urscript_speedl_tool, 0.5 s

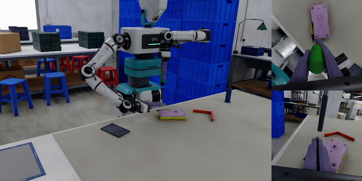R 165 549 1432, 83 12 54, 55 0 -84, 3. L 183 368 1441, -1 100 0, 7 0 -100, 32. Base. Camera 1401, 1 31 95, 100 -3 0

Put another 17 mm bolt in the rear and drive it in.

speedl(in_tool([0.030, 0.005, 0.013, 0.00, -0.19, 0.00]), a=5) # right
rq_move(241) # right
speedl(in_tool([0.000, 0.000, 0.000, 0.00, 0.00, 0.00]), a=5) # left
rq_move(255) # left
set_base([0.000, 0.000, 0.000])
